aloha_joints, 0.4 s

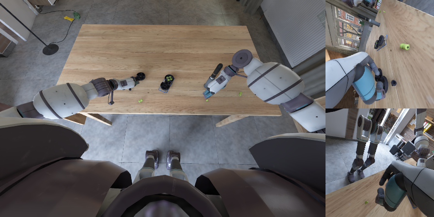R joints 38 57 -42 105 96 -89 -90, 465 -285 870, 0 0 -100, -57 82 0, 1, tips 24 43 133, 27 74 135, 9 54 93. L joints 27 65 -53 116 23 -23 -12, 558 269 816, 57 15 -81, -35 93 -7, 12, tips 24 -35 133, 26 -81 135, 9 -54 93. Torso joints 550. Base. Camera 109 3 1503, 36 2 -93, 6 -100 0
[0.480, 1.141, -0.926, 2.025, 0.401, -0.402, -0.212, 0.10, 0.024, -0.035, 0.133, 0.026, -0.081, 0.135, 0.009, -0.054, 0.093, 0.660, 0.988, -0.731, 1.841, 1.672, -1.547, -1.578, 0.01, 0.024, 0.043, 0.133, 0.027, 0.074, 0.135, 0.009, 0.054, 0.093, 0.550, 0.000, 0.000, 0.000]

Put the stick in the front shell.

[0.489, 1.111, -0.973, 1.967, 0.301, -0.311, -0.338, 0.10, 0.024, -0.035, 0.133, 0.025, -0.081, 0.135, 0.009, -0.054, 0.093, 0.660, 0.988, -0.731, 1.841, 1.673, -1.546, -1.578, 0.01, 0.024, 0.043, 0.133, 0.026, 0.074, 0.135, 0.009, 0.054, 0.093, 0.550, 0.000, 0.000, 0.000]
